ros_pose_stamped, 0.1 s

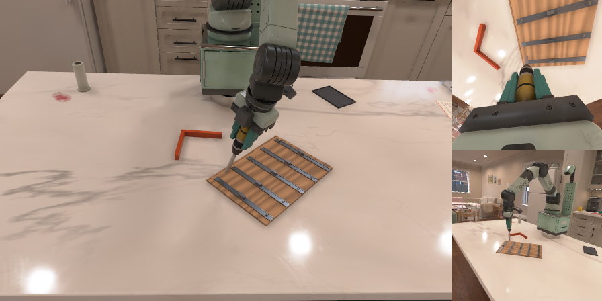R 506 -14 166, -21 -21 -95, 69 66 -30, 31. Camera 1155 -93 649, -78 5 -62, 3 100 4
pose: {position: {x: 0.5056, y: -0.0139, z: 0.1659}, orientation: {x: -0.389, y: -0.909, z: 0.142, w: 0.055}}
gripper: {position: 0.0306}

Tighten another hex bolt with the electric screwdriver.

pose: {position: {x: 0.4691, y: -0.0129, z: 0.1758}, orientation: {x: -0.376, y: -0.924, z: 0.060, w: 0.026}}
gripper: {position: 0.0000}
